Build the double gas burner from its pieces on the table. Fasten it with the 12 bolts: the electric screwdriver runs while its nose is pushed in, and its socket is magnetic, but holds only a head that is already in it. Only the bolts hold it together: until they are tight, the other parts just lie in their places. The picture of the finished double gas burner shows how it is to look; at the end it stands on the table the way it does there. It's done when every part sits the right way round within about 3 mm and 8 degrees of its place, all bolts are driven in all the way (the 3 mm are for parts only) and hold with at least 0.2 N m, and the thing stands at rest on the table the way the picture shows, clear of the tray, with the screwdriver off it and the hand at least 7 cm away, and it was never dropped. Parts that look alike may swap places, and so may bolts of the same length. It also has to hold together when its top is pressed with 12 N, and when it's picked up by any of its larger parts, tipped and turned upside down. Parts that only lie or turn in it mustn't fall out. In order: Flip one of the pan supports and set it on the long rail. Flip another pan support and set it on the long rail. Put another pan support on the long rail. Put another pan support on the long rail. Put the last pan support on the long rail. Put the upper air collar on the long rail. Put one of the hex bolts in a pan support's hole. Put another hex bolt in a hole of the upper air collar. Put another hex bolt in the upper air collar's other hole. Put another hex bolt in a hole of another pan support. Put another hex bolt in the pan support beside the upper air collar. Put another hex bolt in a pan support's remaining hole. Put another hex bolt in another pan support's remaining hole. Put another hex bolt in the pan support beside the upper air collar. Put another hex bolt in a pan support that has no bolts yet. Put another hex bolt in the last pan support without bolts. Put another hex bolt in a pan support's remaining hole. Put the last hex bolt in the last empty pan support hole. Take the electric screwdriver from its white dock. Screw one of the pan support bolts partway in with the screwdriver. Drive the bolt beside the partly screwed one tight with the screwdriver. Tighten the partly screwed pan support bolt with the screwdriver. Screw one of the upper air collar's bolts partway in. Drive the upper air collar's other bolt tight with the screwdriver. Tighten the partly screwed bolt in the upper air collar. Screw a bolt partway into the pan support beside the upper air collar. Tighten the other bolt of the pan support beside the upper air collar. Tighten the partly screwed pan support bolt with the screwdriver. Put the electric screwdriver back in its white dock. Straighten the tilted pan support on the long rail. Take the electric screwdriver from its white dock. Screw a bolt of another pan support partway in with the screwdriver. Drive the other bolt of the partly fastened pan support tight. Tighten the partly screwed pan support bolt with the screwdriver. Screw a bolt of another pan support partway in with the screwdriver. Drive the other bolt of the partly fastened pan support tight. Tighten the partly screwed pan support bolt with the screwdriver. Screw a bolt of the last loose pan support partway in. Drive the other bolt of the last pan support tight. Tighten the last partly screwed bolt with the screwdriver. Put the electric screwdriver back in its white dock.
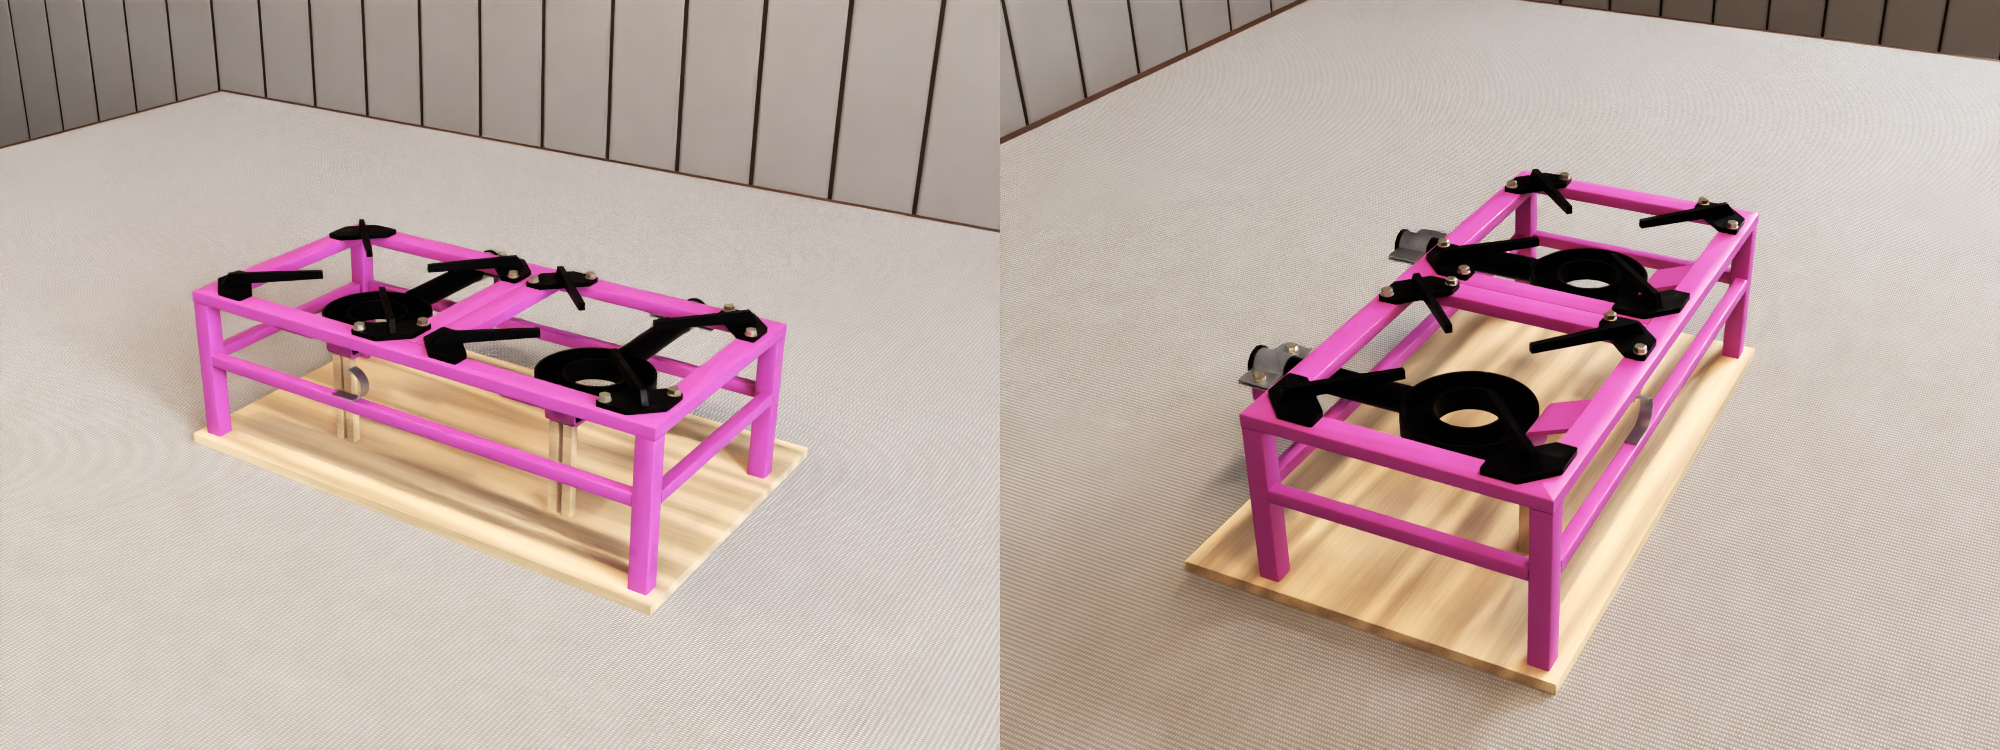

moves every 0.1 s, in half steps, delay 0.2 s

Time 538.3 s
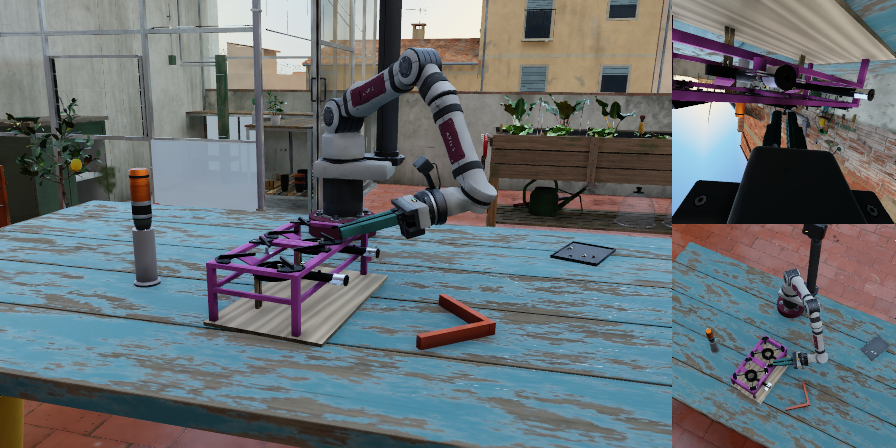C514 R505556485405522477525505403006

hold
hold
hold
hold
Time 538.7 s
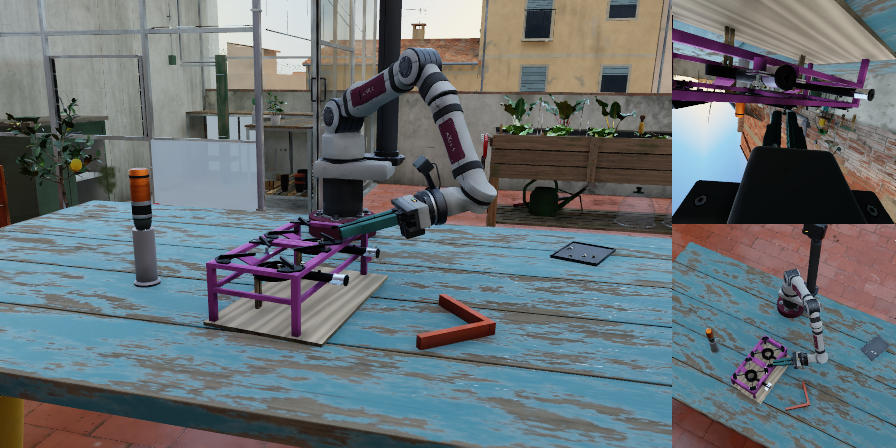C514 R505556485405522477525505403006

hold
hold
hold
hold
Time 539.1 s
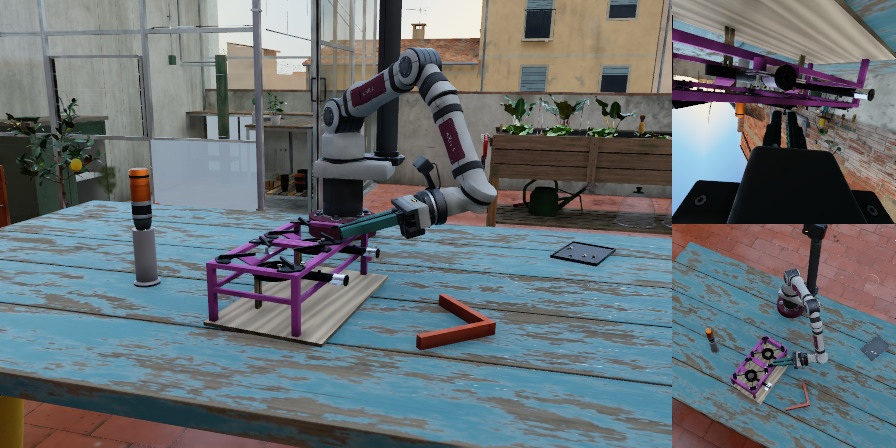C514 R505556485405522477525505403006

hold
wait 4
R500502500
hold
R500502500
